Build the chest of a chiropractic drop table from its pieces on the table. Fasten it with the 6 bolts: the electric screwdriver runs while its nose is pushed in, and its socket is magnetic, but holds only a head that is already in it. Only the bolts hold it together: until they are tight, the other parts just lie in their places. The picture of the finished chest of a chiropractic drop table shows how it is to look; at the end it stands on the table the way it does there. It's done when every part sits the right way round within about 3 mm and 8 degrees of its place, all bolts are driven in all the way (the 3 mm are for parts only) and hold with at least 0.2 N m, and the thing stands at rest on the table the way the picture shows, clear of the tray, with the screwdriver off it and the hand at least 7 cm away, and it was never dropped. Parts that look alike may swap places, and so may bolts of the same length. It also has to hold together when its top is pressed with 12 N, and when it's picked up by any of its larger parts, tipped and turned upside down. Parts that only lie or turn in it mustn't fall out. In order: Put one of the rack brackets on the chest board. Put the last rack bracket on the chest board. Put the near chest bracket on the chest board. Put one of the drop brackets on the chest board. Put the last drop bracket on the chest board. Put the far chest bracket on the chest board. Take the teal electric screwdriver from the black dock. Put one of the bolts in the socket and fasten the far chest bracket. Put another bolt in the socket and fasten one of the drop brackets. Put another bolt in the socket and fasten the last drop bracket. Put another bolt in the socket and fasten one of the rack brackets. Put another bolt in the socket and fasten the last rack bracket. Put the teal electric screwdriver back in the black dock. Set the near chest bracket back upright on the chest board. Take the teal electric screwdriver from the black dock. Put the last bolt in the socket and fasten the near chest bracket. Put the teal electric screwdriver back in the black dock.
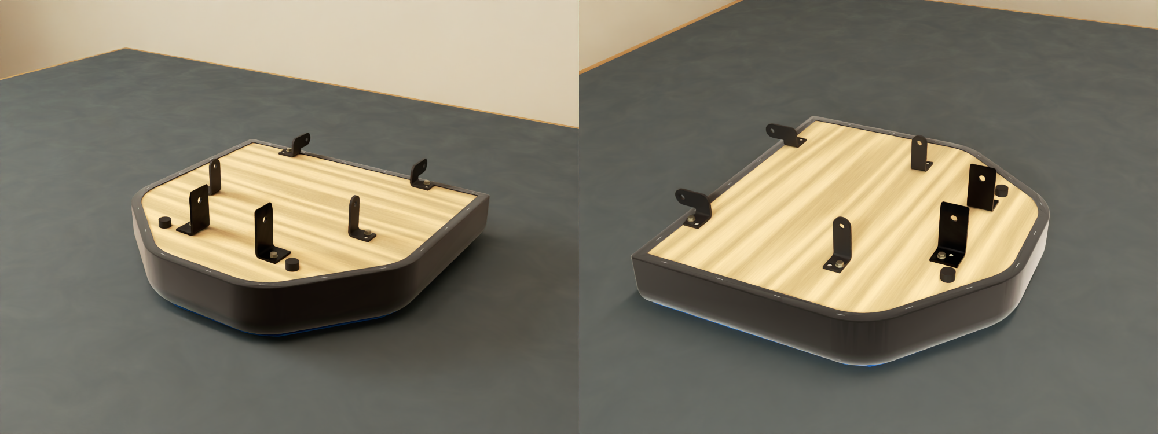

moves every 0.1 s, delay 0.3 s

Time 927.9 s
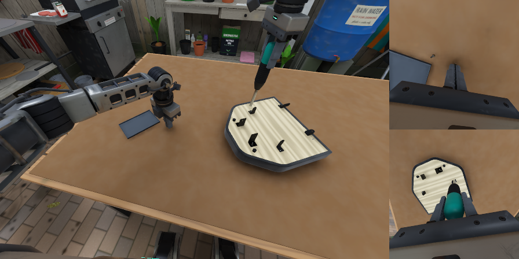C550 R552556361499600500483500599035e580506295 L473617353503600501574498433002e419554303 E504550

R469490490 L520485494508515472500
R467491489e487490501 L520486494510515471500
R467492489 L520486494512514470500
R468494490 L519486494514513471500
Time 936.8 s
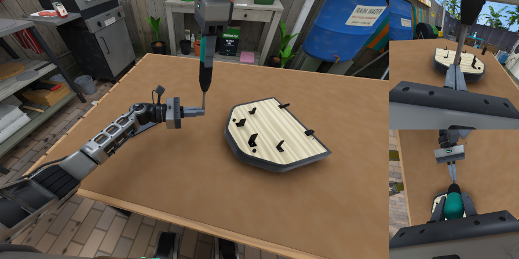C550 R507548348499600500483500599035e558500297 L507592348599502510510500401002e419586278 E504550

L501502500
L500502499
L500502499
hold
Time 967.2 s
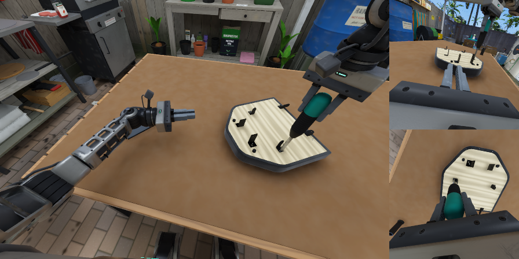C550 R571567318500600499436501577035e619514264 L499594347600500510510501401010e416587276 E504550

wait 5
R500504500 L500498500
R500502500 L501494500
R500497500 L500487500
R500491500e500494498 L500478500
R500484500 L499469501
R500472500 L499461500
R499468500 L500459500
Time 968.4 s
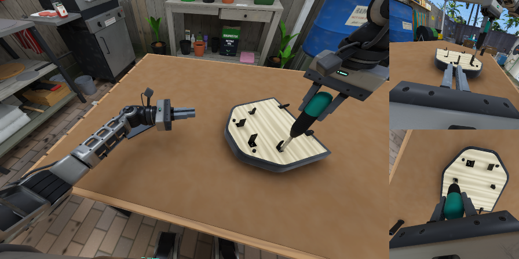C550 R571566317500600499436501577035e618513263 L499590347599500510510501401010e414585276 E504550

R500466500 L501464501
R501470500 L500472500
R500478500 L500481499
R500486500 L500490499
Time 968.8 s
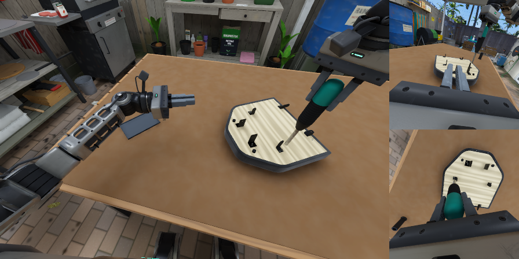C550 R571557318499600499436500577035e618510263 L499576347599500510510501401010e410582278 E504550

R500493500 L500496500
hold
hold
hold
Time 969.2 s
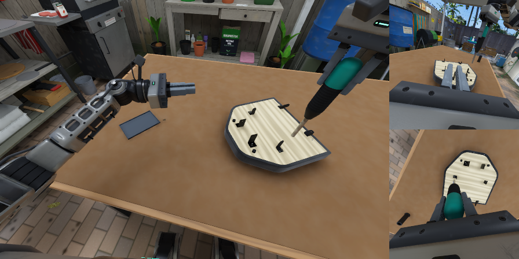C550 R571547317499600499436500577035e616507263 L499567347599500510510501401010e408579280 E504550

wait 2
B498500498
R503499498 L504500500 B493500489
R509499493501502500500 L512500499500502500500 B484500475
R516498486501505500500e509503482 L521499498500504500500 B474501461
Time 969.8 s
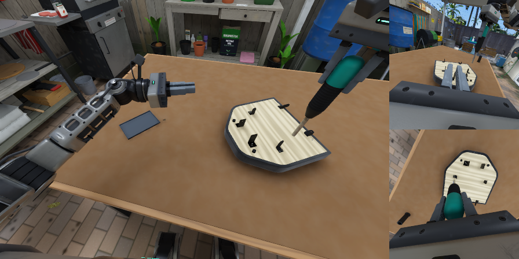C550 R571546318499600499436500577035e616507263 L499567347599500510510500401010e408579280 E504550

R519498482500506501500 L526499496500506500500 B465502449
R518498483500505501500 L525499496500506500500 B459502439
R517498485500505500500 L523499497501505500500 B455503432
R514498488500504499500 L519499497501503500500 B452503428
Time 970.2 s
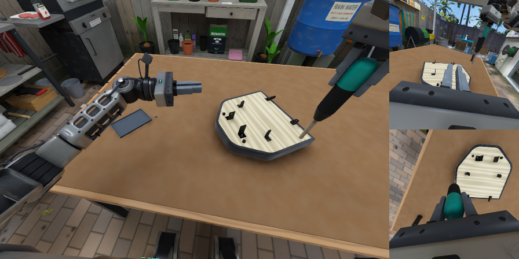C550 R577546313499600499441500581035e620508257 L507566347600500504504500400010e414578284 E504550

R508498491500503499500 L512500498500502500500 B452503428
L504500499 B454503431
R498499502500500500500 L497500501 B459503437
R493499506500498500500 L491500502500498500500 B465502446
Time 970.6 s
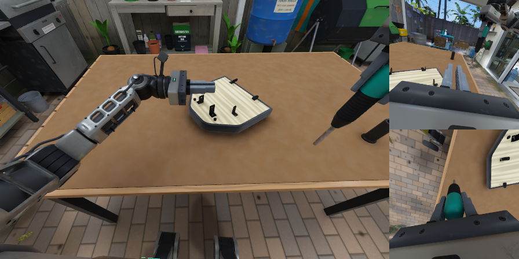C550 R583546308499600500446500584035e623511251 L515566346600500498498501400010e420578288 E504550

R489499510500497500500 L485501503500497500500 B472501457
R485499513499496500500 L479501503500496500500 B480501470
R481499515499494500500 L475500502500495500500 B490500485
R480499517500494500500 L473501503500494500500 B499500494
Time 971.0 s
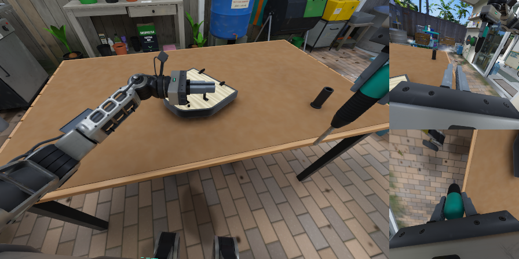C550 R581546310499600500444499583035e622510254 L512566346600500501501501400010e417578287 E504550

R485499514500496500500 L480501503499495500500 B504500491
R494499505 L493500501499499500500 B505500482
R505499495501501500500 L507499499500502500500 B507500471
R512499491501503500500 L515500498501503500500 B509499462
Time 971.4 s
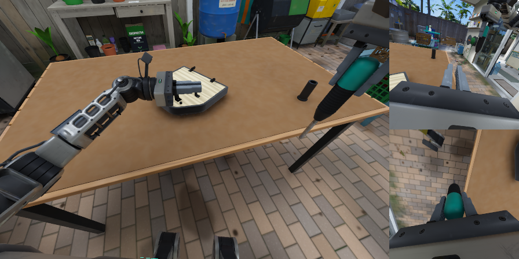C550 R574546316499600499438500579035e618507261 L502566347600500509509500400010e410578281 E504550

R513499490500504500500 L517500499500504500500 B511499454
R512499490499504500500e507502487 L517500499500504500500 B513499447
R511498490500504500500 L515500498500503500500 B515500440
R509499491500503500500 L513500498500503500500 B517499434
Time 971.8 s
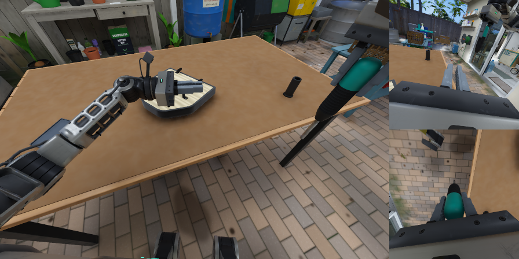C550 R577546313499600500441500581035e620508257 L506566347600500504504500400010e413578284 E504550

R508499491500503500500 L512500499500503500500 B518499429
R508499492500503500500 L512500499500503500500 B519499425
R507498493 L510500498500502500500 B520499422
R505498495500501500500 L507500499500501500500 B520498420
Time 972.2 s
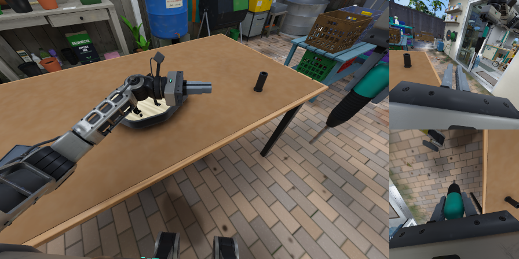C550 R581546309499600500445500584035e622510253 L513567346600500499499500400010e418578287 E504550

R504499496500501500500 L505500499500501500500 B520498419
L503500499 B520498420
B520499422
R498498501 L498500501 B519499424
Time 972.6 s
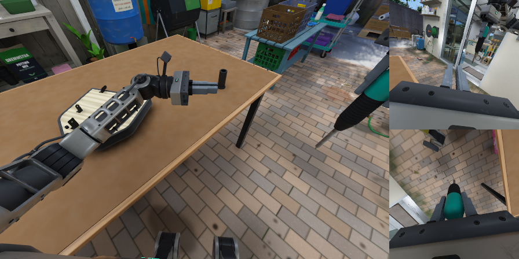C550 R584546307499600500447500585035e624512250 L516567346600500497497500400010e421578288 E504550

R497498502 L496499500500499500500 B518499427
R496499503500499500500 L494499500 B517499432
R494499505500498500500 L492500501500498500500 B516499439
R493499507500497500500 L489500501500497500500 B514499445
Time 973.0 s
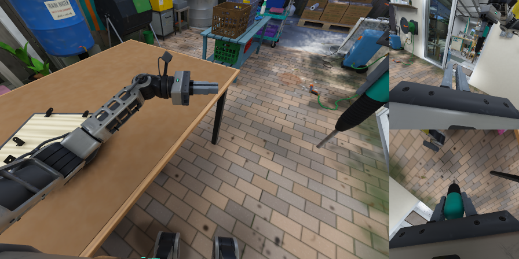C550 R583546307499600500447500585035e623512250 L516567346600500497497500400010e421578288 E504550

R492498508500497500500 L488500501500497500500 B512499452
R491498508500497500500 L487500501500497500500 B510500460
R489499510500497500500 L485499501500497500500 B508500470
R487499511500496500500 L482500501500496500500 B506500479
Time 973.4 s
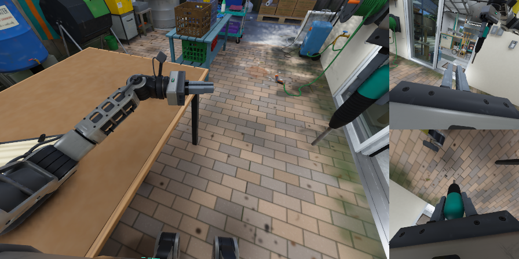C550 R581546310499600499444500583035e622510254 L511567346600500501501500400010e417578286 E504550

R487498511500496500500 L482500501500496500500 B503500488
R487498510500496500500 L483500501500496500500
R486499510501496500500e491492512 L482500500500496500500 B501500505
R486499510501496500500 L482500500500496500500 B503500514
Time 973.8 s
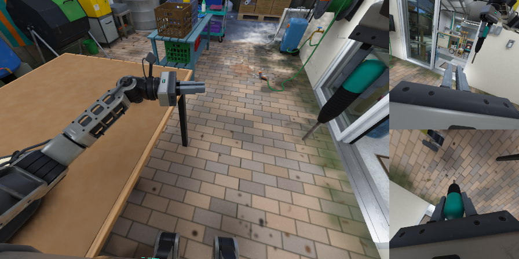C550 R575546314499600499440500580035e619508259 L504567347600500506506500400010e412579283 E504550

R486498510500496500500 L482500500500496500500 B505500523
R486499510500496500500 L482500500500496500500 B507500531
R486499509500496500500 L484500500500496500500 B509500538
R488499508500497500500 L485500500500497500500 B510500545
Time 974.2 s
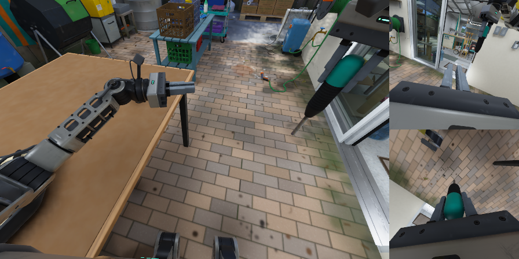C550 R570546319499600499435500576035e615505265 L497567347599500512512500401010e406579279 E504550

R489499508500497500500 L486500499500497499500 B511501551
R488498507500497500500 L486500499500497499500 B512501558
R488498506500497500500 L486500499500497500500 B514501563
R490499506500497499500 L488500499500497500500 B515501568
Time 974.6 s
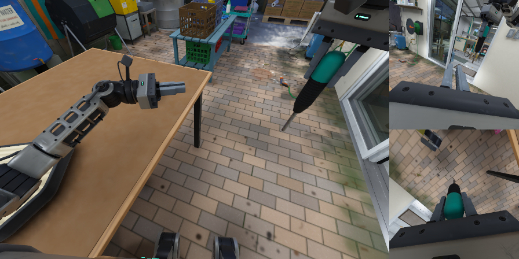C550 R564546323499600499431500572035e611504270 L490567347598500518518500402010e402578274 E504550

R492499506500497500500 L490500499500498500500 B516501573
R492499504 L490500499500498500500 B516501577
R493499503501498500500 L492500498 B517501579
R494498503 L494500498500499500500 B517501581
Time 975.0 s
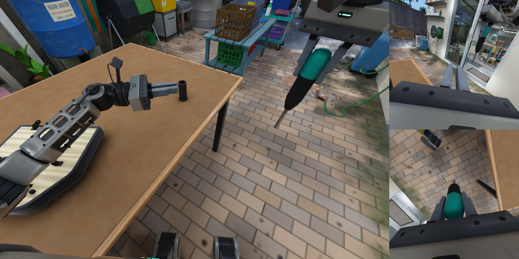C550 R560546325499600499428500569035e608503273 L485567346598500522522500402010e398578271 E504550

R496498502500499500500 L495499500500499500500 B517501582
R497499501 L496499500 B518502582
B518502581
B517501580
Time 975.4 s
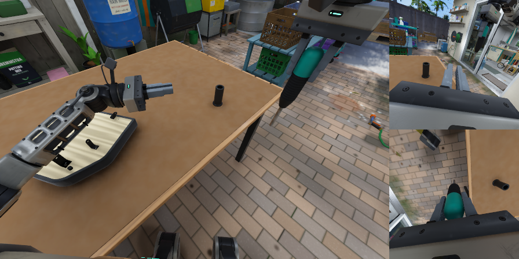C550 R557546327499600499426500567035e606503275 L482567346597500524524500403010e396577269 E504550

R501498499 L502500499 B516501579
R503498498 L504500499 B516501576
R503498498500501500500 L505500501 B516501571
R505499496500502500500 L506500501501501500500 B515501567
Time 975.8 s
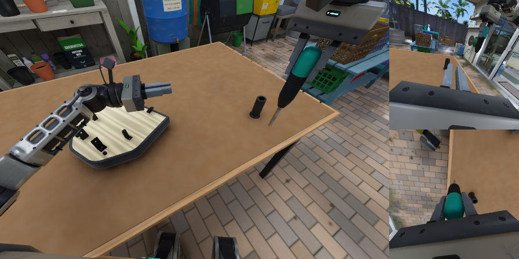C550 R557546327499600499426500567035e606503275 L481566346597500524524500403010e396577269 E504550

R507499495500502500500 L508500501501502500500 B513501562
R508498495500502500500 L509499500500503500500 B512501556
R509498494500502500500 L510499500 B511500549
R510499494500503500500 L512500501500503500500 B509500543
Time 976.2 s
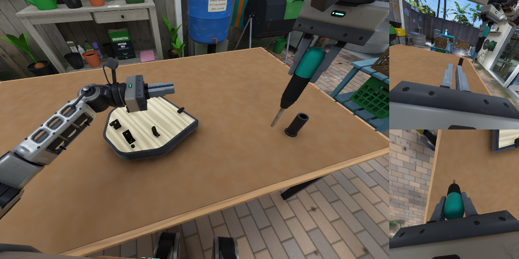C550 R559546326499600499428500569035e608503273 L484567346597500522522501403010e398578270 E504550

R511499493500503500500e507499490 L513500501500503500500 B507500535
R510498492500503500500 L513500500500503500500 B506500528
R511498491500503500500 L514500500500503500500 B504500520
R512499492500504500500 L515500501500504500500 B502500512
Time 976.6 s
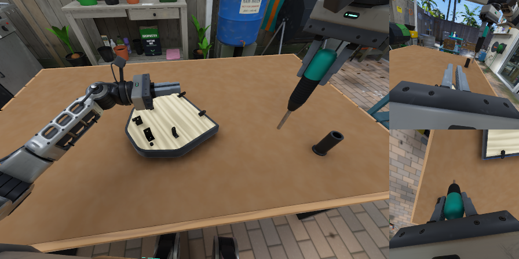C550 R564546323499600499430500572035e611504270 L489566347598500518518501402010e401578274 E504550

R513499491500504500500 L516499500500504500500
R512499491500503500500 L515499499500503500500
R509499493500502500500 L511500500500502500500
R504498496 L506501500
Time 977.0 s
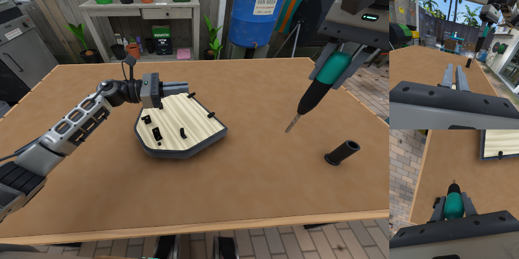C550 R568546320499600499434500575035e614505266 L495567347599500513513501401010e405579277 E504550

R501498499500501500500 L502500500
hold
hold
hold
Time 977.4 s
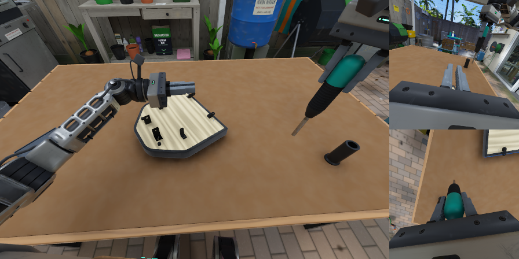C550 R571546317499600499436500577035e616506263 L499567347599500511511500401010e408579280 E504550

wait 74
R501498500
R506497499500502500500
R513496498500504500500
R522494498500507500500
R530492499500509500500
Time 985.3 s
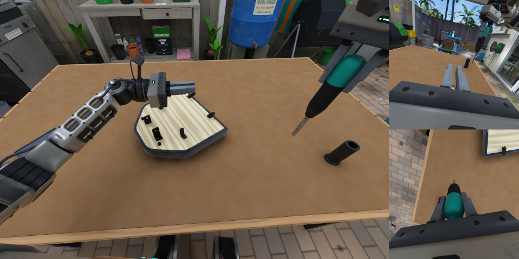C550 R572546318499600499436500577035e617506263 L499567347599500511511501401010e408579280 E504550

R539491499500511500500
R545492498500513500500
R548494498501514499500
R548495499501514499500
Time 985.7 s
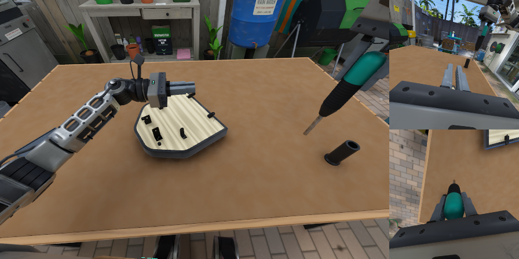C550 R583543317499600499446500584035e620509257 L499567347599500511511501401010e408579280 E504550

R548498499500514500500e505503488
R546502499500513500500
R541508498500512499500
R533514497500510499500
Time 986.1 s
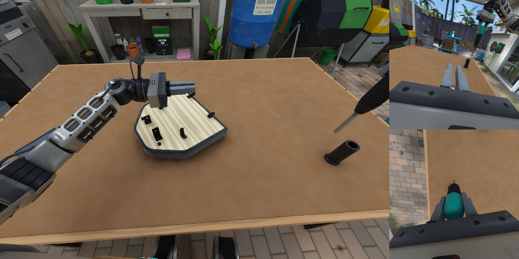C550 R604541316499600500465500594035e623512251 L499566347599500511511501401010e408579280 E504550

R523518499500507499500
R514518500500504500500
R506514500
R502509500
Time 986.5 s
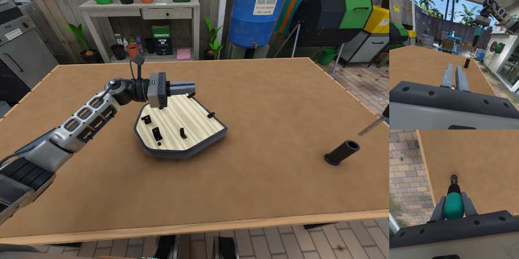C550 R619545315499600500480500598035e625514248 L499567347599500511511501401010e408579280 E504550

R499504500
hold
hold
hold
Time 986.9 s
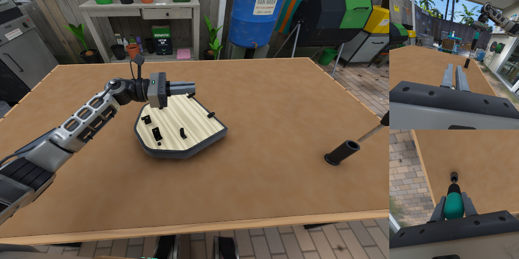C550 R623552315499600500483500599035e626517246 L499567347599500511511501401010e408579280 E504550

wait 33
R500500500
R500502500
R499506500
R499510499
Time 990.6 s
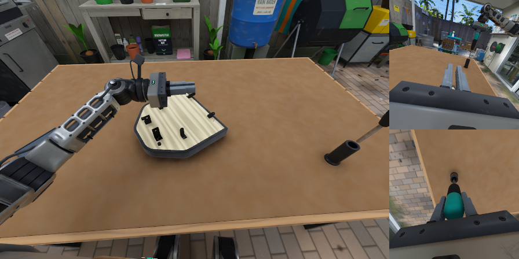C550 R623553316499600500483500599035e626517246 L499567347599500511511501401010e408579280 E504550

R499513498
R500514499
R500516500
R499519500
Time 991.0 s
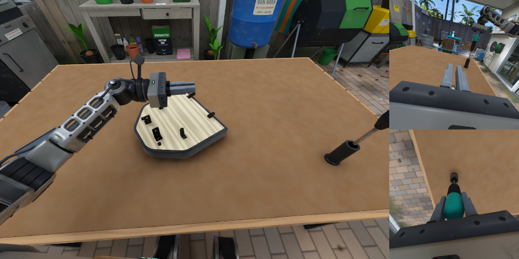C550 R622557315499600500483500599035e626519245 L499567347599500511511501401010e408579280 E504550

R499522500
R500525500
R500525500
R500523500
